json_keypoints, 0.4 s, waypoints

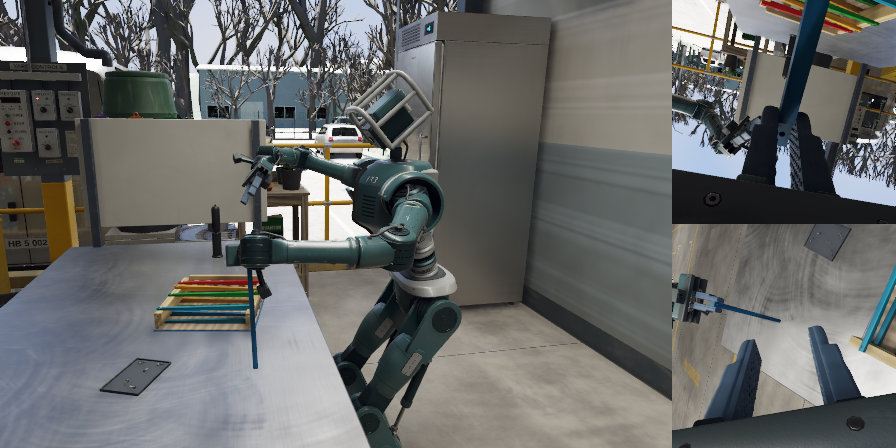R 489 -9 1133, 35 77 -53, 45 -63 -63, 38. L 499 338 1048, 5 -95 -32, 100 6 -1, 11. Base. Camera 520 1476 1387, -20 -95 -22, -98 20 1
{"right": {"points": [447.2, -102.2, 1196.8, 475.8, 8.8, 1151.3, 501.9, -27.8, 1115.0]}, "left": {"points": [492.7, 451.2, 1086.0, 514.1, 338.5, 1047.6, 483.5, 336.8, 1047.8]}, "base": [0.0, 0.0, 0.000]}

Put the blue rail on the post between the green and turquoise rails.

{"left": {"points": [527.8, 367.0, 1081.9, 535.1, 246.8, 1081.2, 515.7, 247.3, 1087.1]}}
